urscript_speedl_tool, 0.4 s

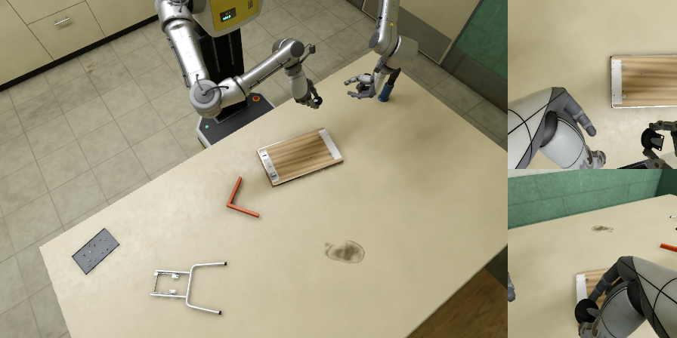R 196 958 811, 57 81 14, -5 21 -98, 19, tips 15 26 134, 17 75 135, 7 48 68, -11 46 60. L 318 915 828, -73 54 42, -40 -84 37, 13, tips 15 -30 134, 16 -71 135, 7 -47 80, -11 -43 71. Base. Camera 1894, -4 88 47, 100 5 0

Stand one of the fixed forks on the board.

speedl(in_tool([-0.002, 0.002, -0.004, 0.00, 0.00, 0.00]), a=5) # right
rq_move(245) # right
set_thumb([0.000, 0.000, 0.000]) # right
set_index([0.000, 0.000, 0.000]) # right
set_middle([0.000, 0.000, 0.000]) # right
set_ring([0.000, 0.000, 0.000]) # right
speedl(in_tool([0.091, -0.004, 0.049, -0.32, 0.58, -0.97]), a=5) # left
rq_move(223) # left
set_thumb([0.000, 0.000, 0.000]) # left
set_index([0.000, 0.000, 0.000]) # left
set_middle([0.000, 0.000, 0.000]) # left
set_ring([0.000, 0.000, 0.000]) # left
set_base([0.000, 0.000, 0.000])
